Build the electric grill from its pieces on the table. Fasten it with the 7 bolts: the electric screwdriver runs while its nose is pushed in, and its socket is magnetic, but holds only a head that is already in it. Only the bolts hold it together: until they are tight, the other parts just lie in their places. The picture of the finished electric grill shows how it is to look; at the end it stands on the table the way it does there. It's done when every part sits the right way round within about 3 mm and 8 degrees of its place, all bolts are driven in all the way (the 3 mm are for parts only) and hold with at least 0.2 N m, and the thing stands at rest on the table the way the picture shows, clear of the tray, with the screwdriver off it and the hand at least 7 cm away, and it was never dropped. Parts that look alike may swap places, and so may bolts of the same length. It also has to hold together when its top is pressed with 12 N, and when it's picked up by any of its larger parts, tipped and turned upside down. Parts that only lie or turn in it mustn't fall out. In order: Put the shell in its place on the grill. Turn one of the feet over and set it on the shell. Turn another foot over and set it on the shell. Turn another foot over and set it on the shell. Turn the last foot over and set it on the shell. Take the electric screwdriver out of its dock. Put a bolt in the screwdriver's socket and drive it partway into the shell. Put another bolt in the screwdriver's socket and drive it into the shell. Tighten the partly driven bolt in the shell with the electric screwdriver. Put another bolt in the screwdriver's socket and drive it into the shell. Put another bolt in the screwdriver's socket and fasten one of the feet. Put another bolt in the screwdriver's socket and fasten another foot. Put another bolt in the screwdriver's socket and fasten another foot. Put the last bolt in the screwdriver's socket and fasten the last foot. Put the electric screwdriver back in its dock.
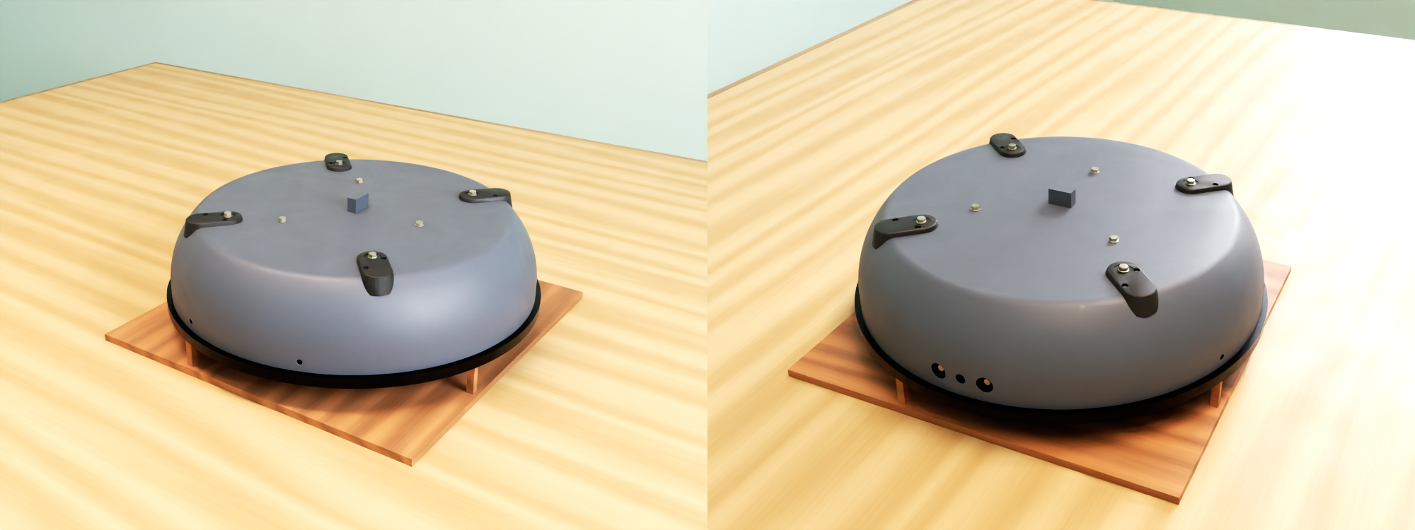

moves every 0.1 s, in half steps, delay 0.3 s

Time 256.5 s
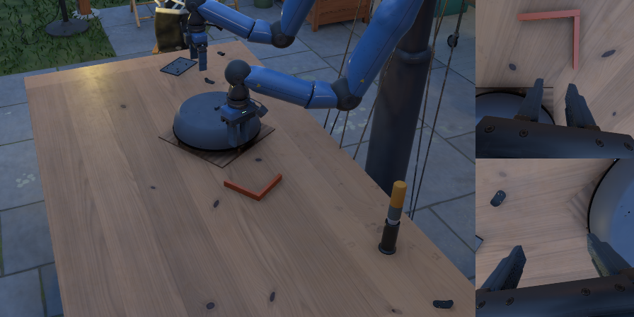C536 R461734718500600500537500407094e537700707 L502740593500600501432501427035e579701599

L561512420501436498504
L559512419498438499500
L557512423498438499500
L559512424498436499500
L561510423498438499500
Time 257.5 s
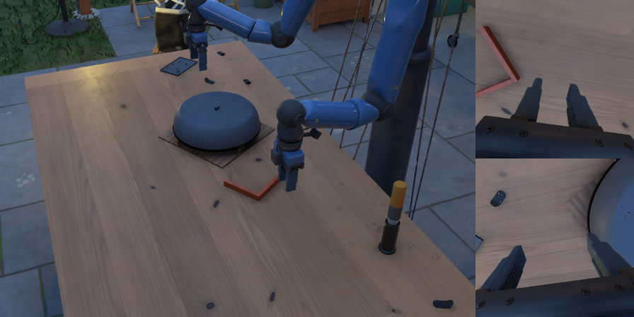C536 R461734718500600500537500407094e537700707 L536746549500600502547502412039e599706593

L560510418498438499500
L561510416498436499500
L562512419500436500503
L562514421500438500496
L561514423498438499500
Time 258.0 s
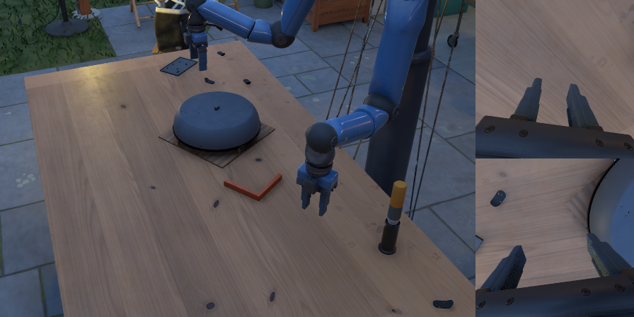C536 R461734718500600500537500407094e537700707 L553749526499600501590501456042e601705588

L561510420499438497500
L562512421499438497506
L567514425498438499500
L573514431498438499500
L580512435498438499500
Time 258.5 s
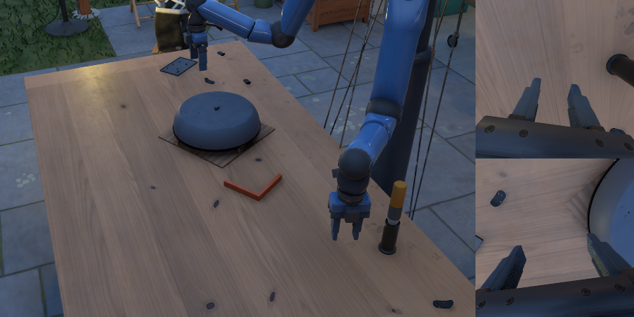C536 R461734718500600500537500407094e537700707 L571753504500600501599500515038e601703577

L582514442498440499500
L582518449500442500500
L586518454500444500500
L590518459498446499500
L589518461498446499500
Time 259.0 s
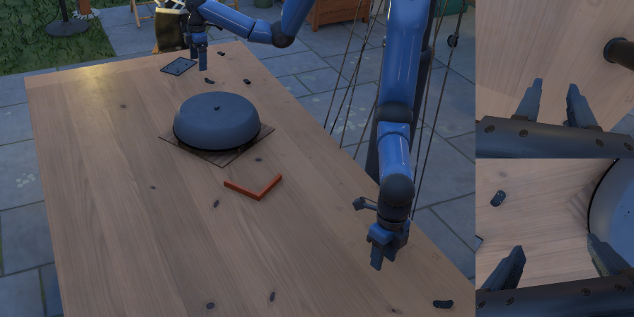C536 R461734718500600500537500407094e537700707 L593758487500600501573500568039e605699565

L589518461498444499504
L583516462498448499500
L572516464500454500500
L556512470500464500500e523482462
L539506478498476499497
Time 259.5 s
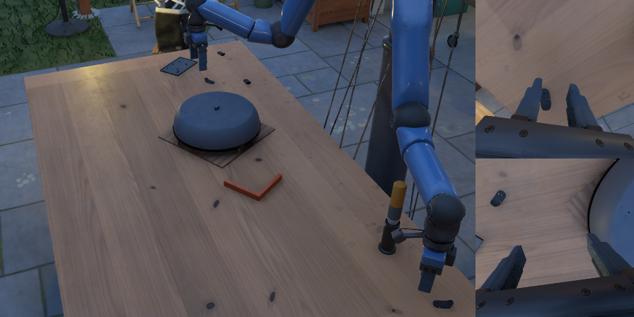C536 R461734718500600500537500407094e537700707 L617763476500600500529500596039e613693554

L519502489498486499500
L508498496
hold
hold
hold
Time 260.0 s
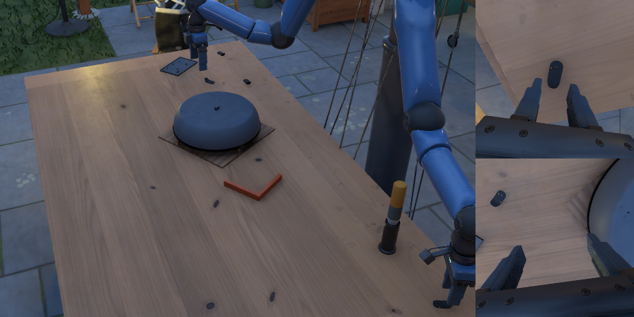C536 R461733718500600500537500407094e536701707 L626765471500600500508500600040e617690548

hold
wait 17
L500502500
L503514499
L504528498
L504530498
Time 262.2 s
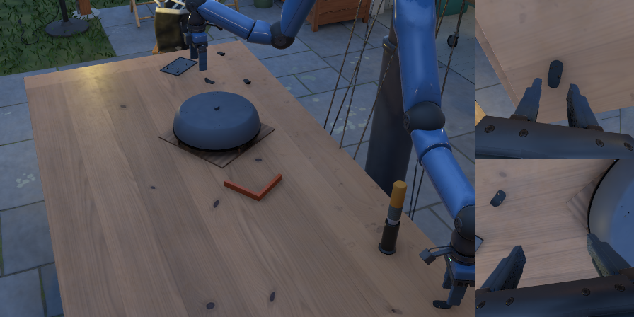C536 R461734718500600500537500407094e536701707 L626765471500600500508500600040e617690548

L503524499
L502520501
L502518501
hold
hold
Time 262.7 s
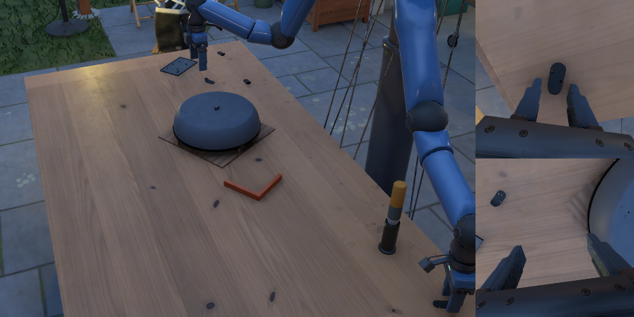C536 R461734718500600500537500407094e536701707 L627772471500600500508500600040e618688545

L500502500501500498471
hold
hold
hold
hold
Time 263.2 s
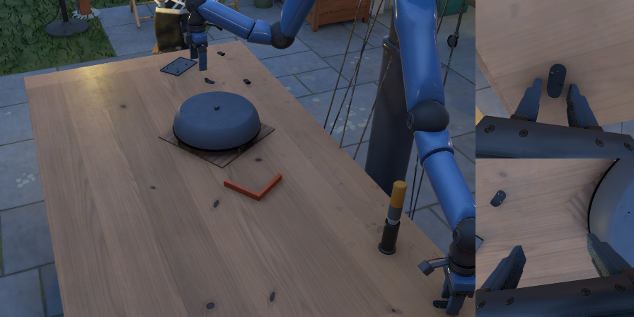C536 R461734718500600500537500407094e536701707 L627773471501600500508500600035e618687544

hold
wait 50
R502498497499500502497 L500498500
R508498484492500504507 L499484502
R518496466484502509490 L494464501501502503500
R534492443473504511500 L484446509500502507500
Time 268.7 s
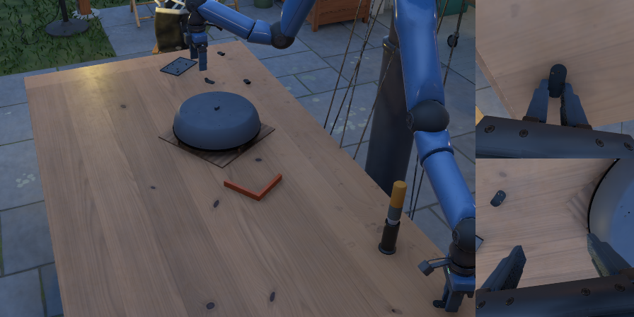C536 R461733718499600500537500407094e537701707 L627773471501600500508500600022e618687544

R545488422463506509500 L472434520501504510500
R553486410455508503488 L457428531500508514500
R556484405451508498482 L443426539499512519500
R558482404449508490500 L438428542500516522500
R557480401447508481493 L435426546500518522500
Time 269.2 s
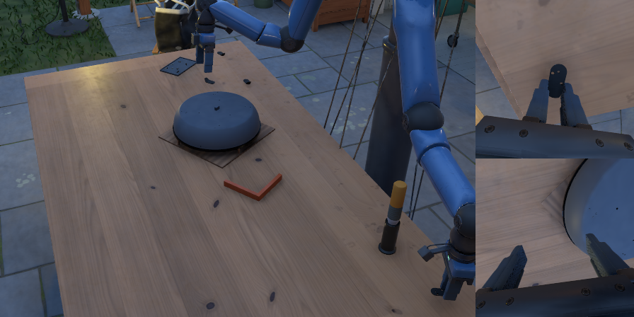C536 R470731703491597477534481408084e549705705 L623760473495600500511501599022e616694553

R557480401449506473500 L435426546501520520500
R560480403450504467494 L435426546499522519500
R561478406454500462500 L437426544492524519500
R561478409456496458494 L437430544487526520500
R562478411458494455500 L433438549481528521500
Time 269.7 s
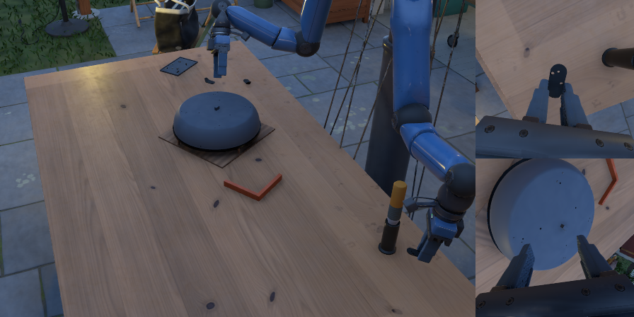C536 R484727679499579439522441423066e559707704 L607742484479598500524505597022e614698562

R562478411460494452493 L430444557476528522500
R561476413462496453500 L429454566477532523500
R559476416462500453495 L428464575483536525500
R555476421465502455500 L431478581488540525500
R550478430470500458500 L438490586490542525500
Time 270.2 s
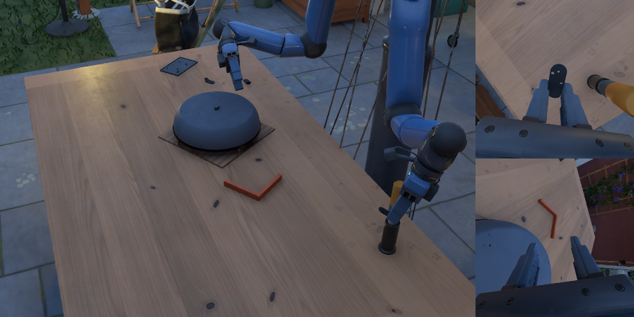C536 R502720651528539413489411456047e566707702 L587722500459591492547529584022e611704577

R536484447478500468500 L440496590496542524500
R522490467486500478500 L438500593500540524500
R510496485493500488500 L439502594502540526500
R502498497498500496503 L441502595502540526500
L441502595505540525500
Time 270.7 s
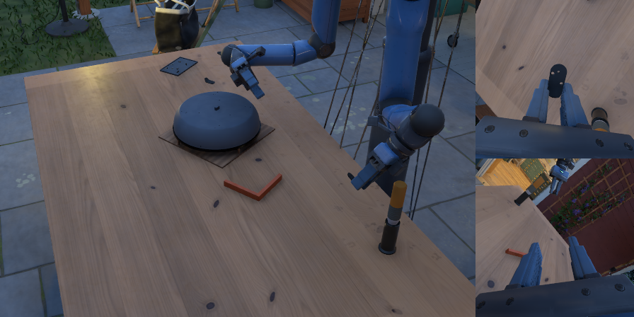C536 R515715633536503407456412480042e572708702 L570718523438579504565548559022e610707593

L442502596509542523500
L446502599510542521500
R500500500500500500496 L446502599512542522500
L446502599514544522500
R500500500 L445500596517544518500
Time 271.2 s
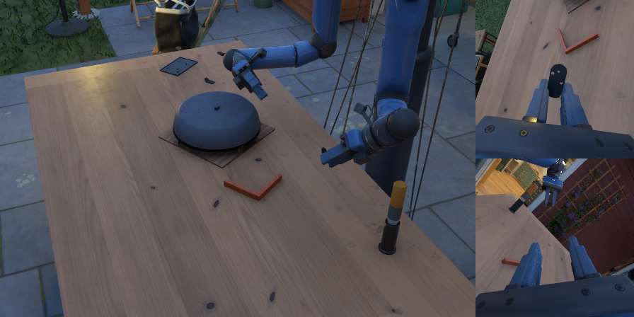C536 R516715632536500407454413482045e573708702 L554718550430563533571561534022e611708604

L448500595518544517500
L448502595518544517500
L446502594517538518500
L446500594516528523500
L449498591518520524500
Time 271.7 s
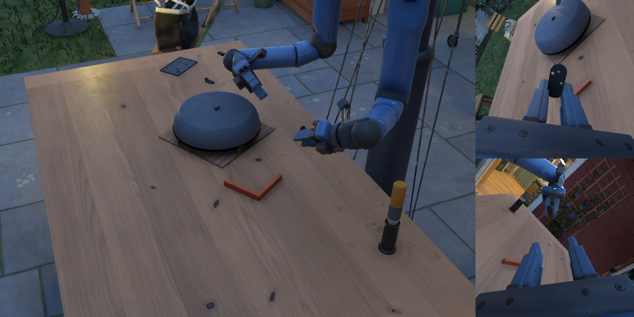C536 R516715632536500407453413482040e573708702 L539719577441544568569571514022e612708604

L453498589519518522500
L449498586520518521500
L446500584518516519500
L449502579518514517500
L455502571517510514500
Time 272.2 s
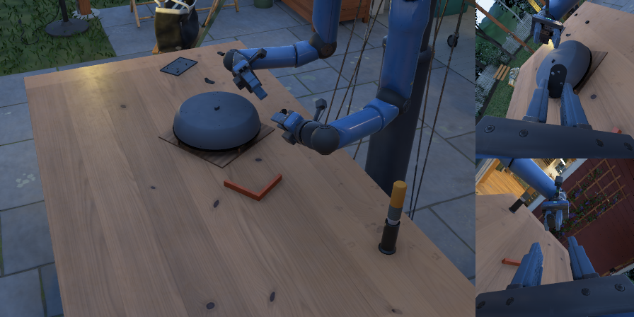C536 R516715632536500407454413482040e572708702 L525719602454521586556582510022e612708602

L467500553513506509500
L479498534508504506500
L491500518
hold
hold
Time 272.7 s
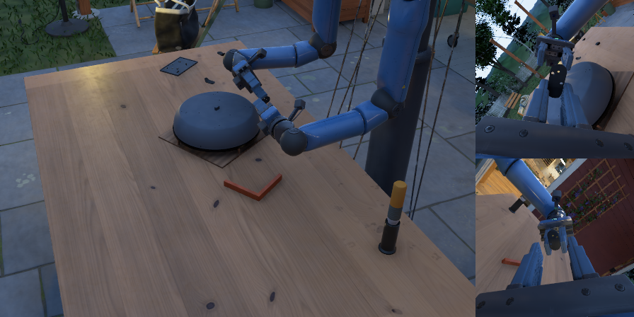C536 R516715632536500407453413482040e572708702 L514719620463502593547587517022e607708600

hold
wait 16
R501500498
R505500489
R509500480
R512500475
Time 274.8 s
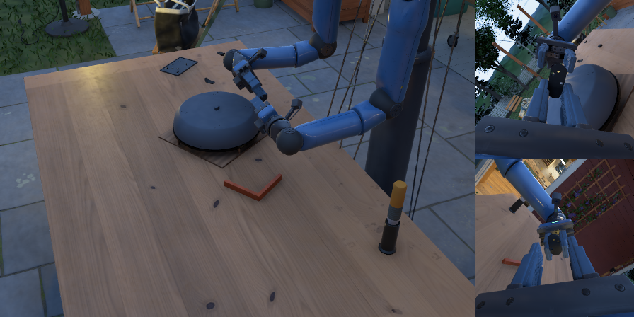C536 R516715632536500407453413482040e573708702 L513719622463501593547587517022e607707600

R513502473
R512502479
R507500486
R505500489
R504500491
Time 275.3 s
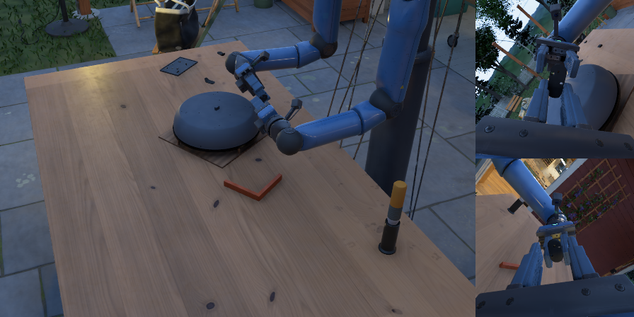C536 R518715626536500407454413482040e573708702 L513719622463501593547587517022e607707600

hold
hold
R500500500500502500471
hold
R500498500500500500500
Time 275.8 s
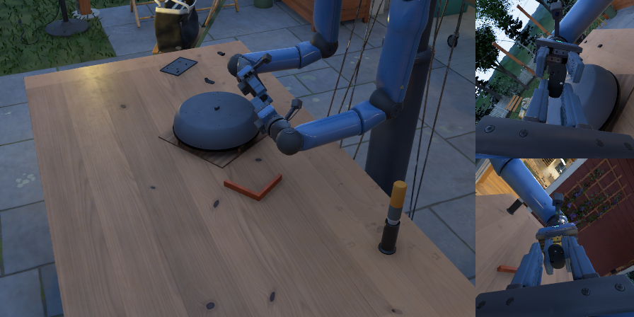C536 R520715623536500407453413482040e574708703 L513719622463501593547587517022e607707600

R500498500
hold
hold
hold
hold
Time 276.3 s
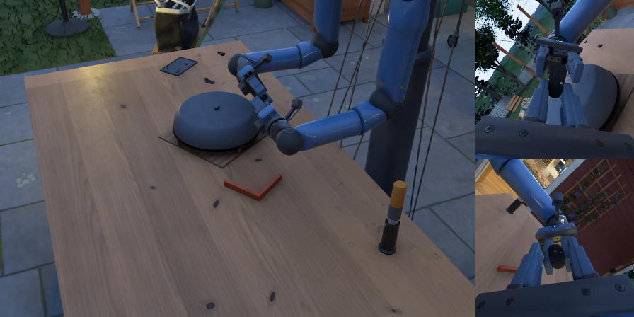C536 R520715623536500407453413482033e574708703 L513719622463501593547587517022e607707600

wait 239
L500498500500500500518
hold
hold
L500500500
hold
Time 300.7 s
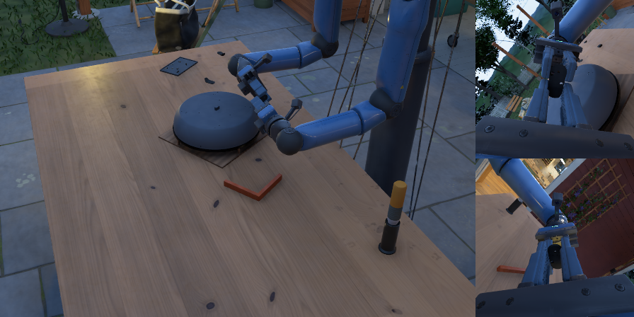C536 R520715623535500407453413483021e574708703 L513719622463501593546587517024e607707600

hold
hold
L503500492
L507498483
R496500509 L511498469
R489500524502500501500 L515498460
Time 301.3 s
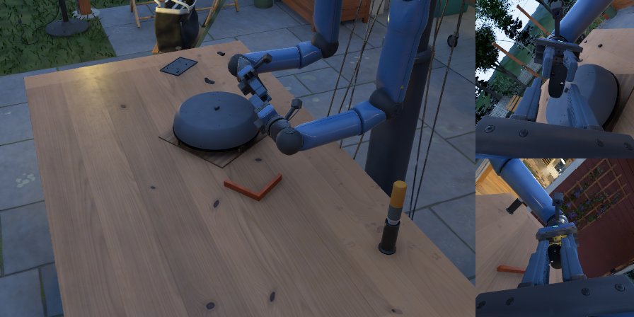C536 R520715623536500407453413482021e574708703 L513719621463501593546587517040e607707600

R470510530513498509500 L516500462
R446524531530494520500 L512500472
R424536531543492529500 L507500483
R410542533551492535500
R406542536554492534500
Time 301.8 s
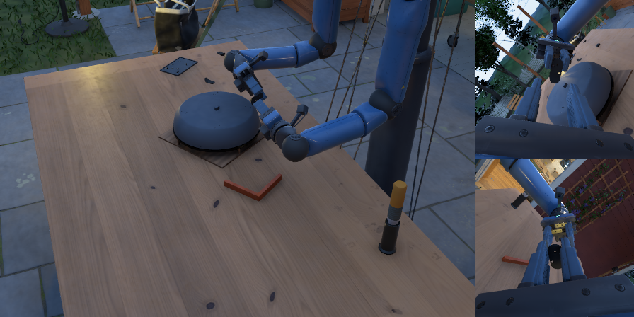C536 R513718629537513408460412472021e569708701 L517719612463501593546587517040e606707599

R407540538554492534500
R408538540556490535500
R407540541556490535500
R406540540555490532500
R404538542555492532500
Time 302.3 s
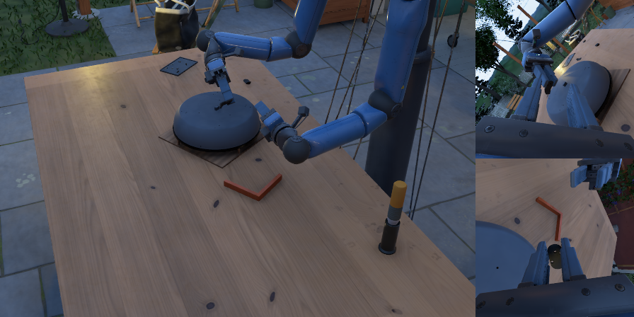C536 R487729640531566431491430429021e546704696 L517719611463501593546587517040e606707598

R404534542555492532500
R410530541553492528500
R424526534547494524500
R443520524535496519500
R464512514521496512500
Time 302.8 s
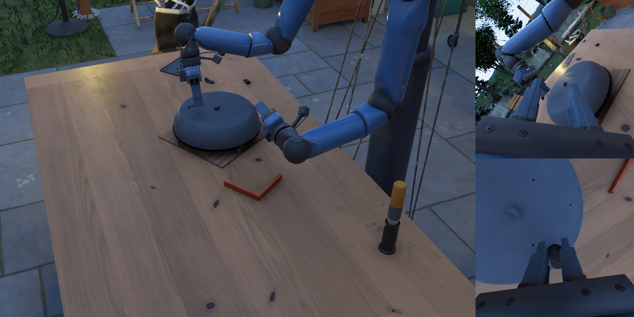C536 R461739651511597476512475404021e529696689 L517719611463501593546587517040e606707598

R484506506510498507500
R493504503505500503500
R496504502503500502500
R495502504503500502500
R493502503504500501500
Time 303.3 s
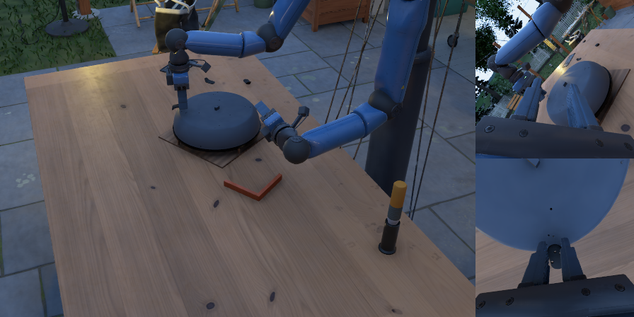C536 R452742655502600495516495401021e525693685 L517719611463501593546587517040e606707598

R493502503504498501500
R495502504503498502500
R498500503503500502500
R499498502
hold
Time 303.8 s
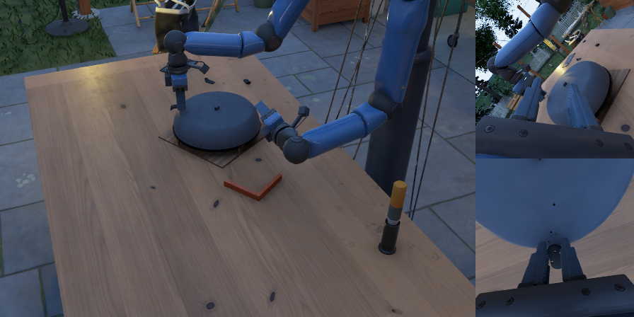C536 R450743656501600499517499401021e524692684 L517719611463501593546587517040e606707598

R500500500
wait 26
R504500501
R515504503
R527508503499500502500
R527510503
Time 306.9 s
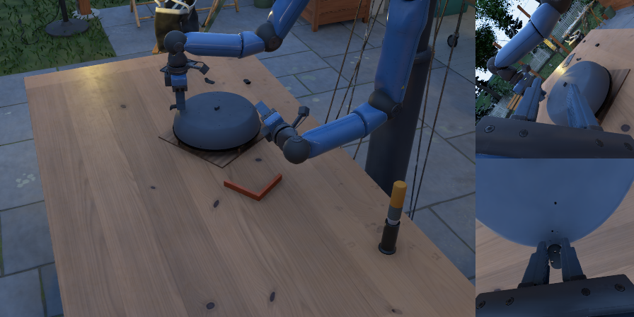C536 R450743656500600500517500401021e524693684 L517719611463501593546587517040e606707598

R519512503
R508514503
R502514501
R500512500
R500508500
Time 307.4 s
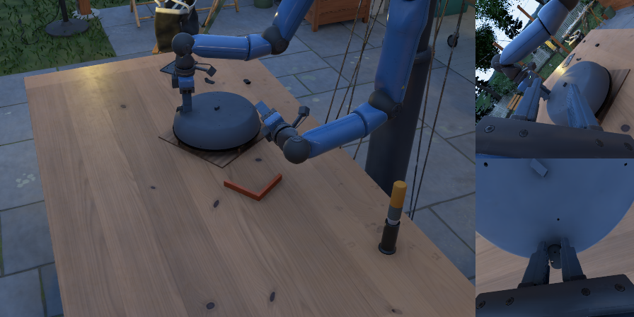C536 R455745657499600500517500401021e529696686 L517719611463501593546587517040e606707598

hold
R502500501
hold
hold
hold
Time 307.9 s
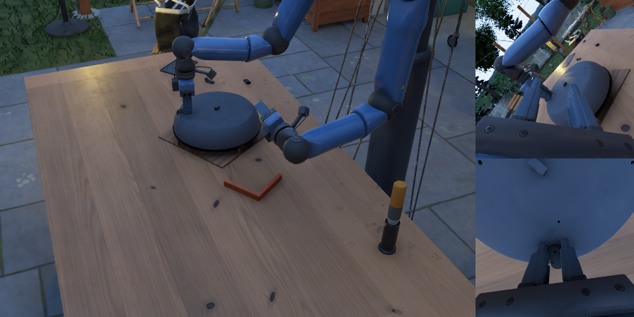C536 R455748657499600500517500401021e530696686 L517719611463501593546587517040e606707598

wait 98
R500500500500500500514
R500500500500500500507
hold
hold
hold
hold
R500490500500500500504
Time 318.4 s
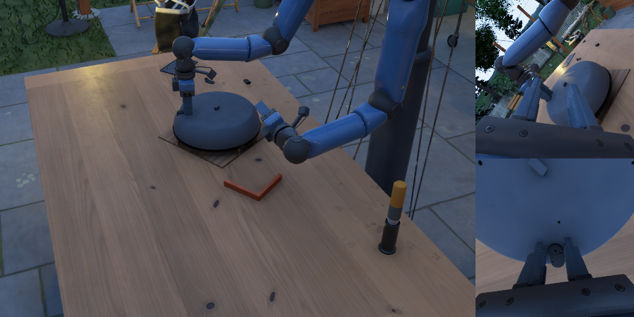C536 R455748657499600500517500401028e530696686 L517719611463501593546587517040e606707598

R502476501
R507466512500504500508
R516460530500512500500
R530466552500520500500
R541478571500528500500
R548486586500534500500
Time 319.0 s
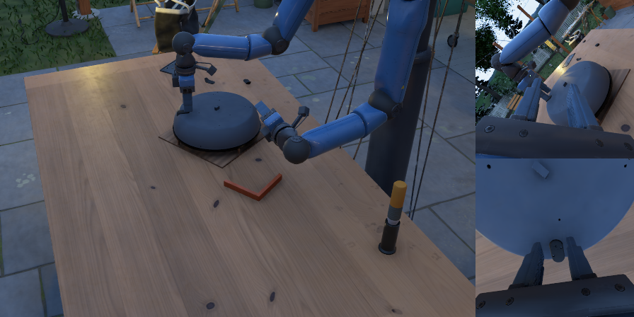C536 R456742659499600500514500401036e531697687 L517719611463501593546587517040e606707598

R549488588501534498500
R548490586500534500504
R545492583498534506500
R545498583500534507500
R548502583501534503500
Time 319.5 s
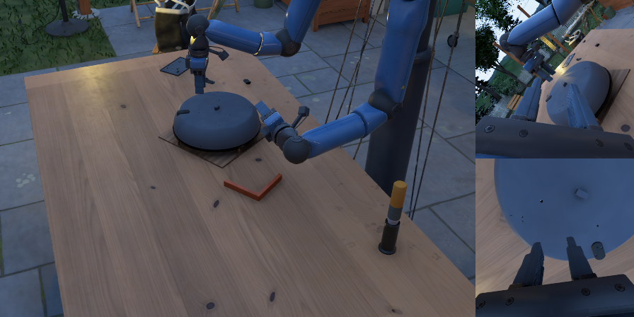C536 R468737680499600500485499401036e545704697 L517719611463501593546587517040e606707598

R550508584500534500500
R548516583501534496500
R546524582502532494500
R545530581502532494500
R543536579501532496503
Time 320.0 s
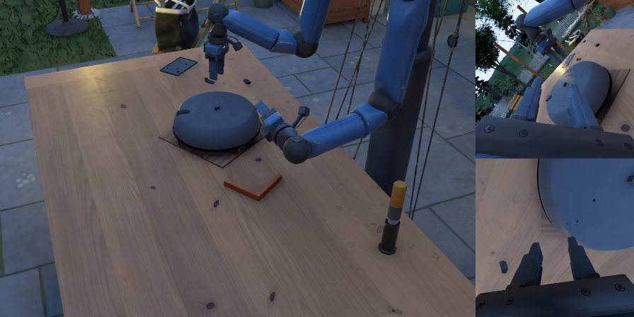C536 R481737704495600499454497411040e560707702 L517719611463501593546587517040e606707598

R542544577499530497500
R542548574501530498500
R541548576501530498500
R541548576501528498496
R540550573503528499500
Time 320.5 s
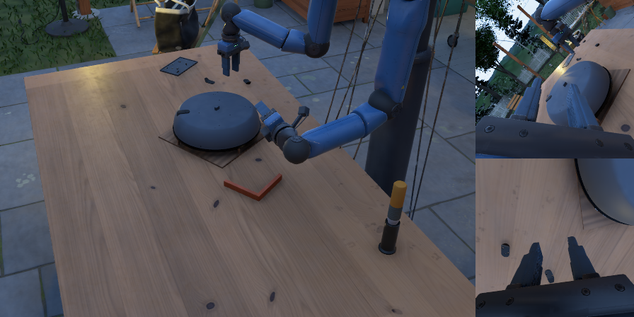C536 R493747726499600499430499429042e569708703 L517719611463501593546587517040e606707598

R540550570503528499500
R536544565502526501506
R528534555502520501500
R518522538501514498500
R510512521501508498500
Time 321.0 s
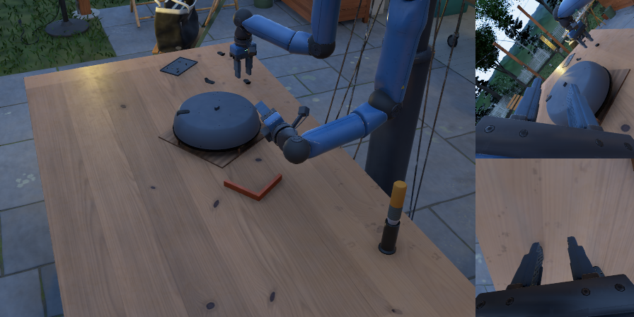C536 R504759744500600500414500449039e571708702 L517719611463501593546587517040e606707598

R504504508
hold
hold
hold
hold
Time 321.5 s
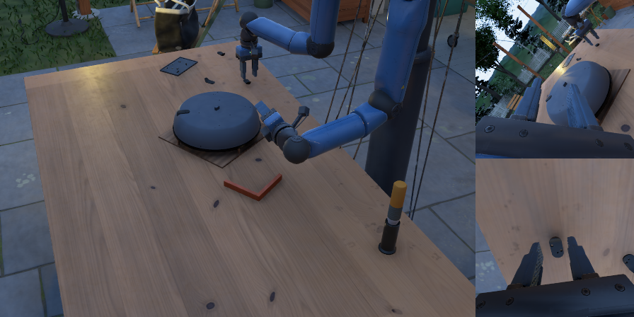C536 R508765753500600500409500460039e570708702 L517719611463501593546587517040e606707598

hold
hold
R500500500
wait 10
R500508500
R500522500
R500530500500498500500
R500530500
R500524500
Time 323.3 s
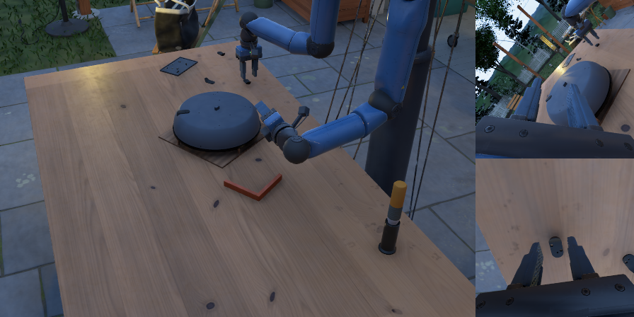C536 R508766753500600500409500459039e570708702 L517719611463501593546587517040e606707598

R500518500
R502512501
hold
hold
R500500500500500500472
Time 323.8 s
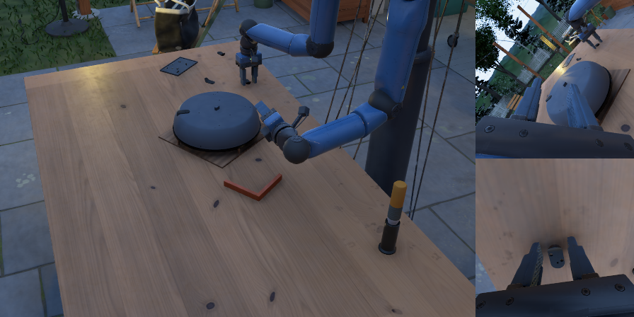C536 R508773753500600500409500459039e570708703 L517719611463501593546587517040e606707598

hold
hold
hold
hold
hold
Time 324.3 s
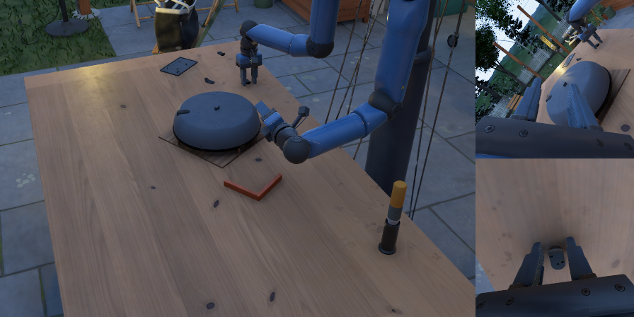C536 R508773753500600500409500459022e570708703 L517719611463501593546587517040e606707598

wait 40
R501486498 L500498500497500512500
R501468496499498502500 L501498503489500527500
R496454478494496506500 L501498503484500542500
R494446455487494508500 L502498501478502555500
R491446431479490513500 L500500500476502561500
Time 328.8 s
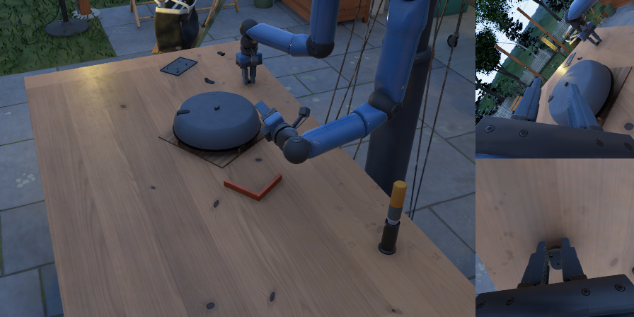C536 R508771753499600500409500458022e570708702 L517719611463501593541590515040e606707598

R487448412473486515500 L499500502475500563500
R485450403470484516500 L501500503475500563500
R484450402470482516500 L501498503475500563500
R485450401468480515500 L499498502475500563500
R488450400467480514500 L500498500475502563500
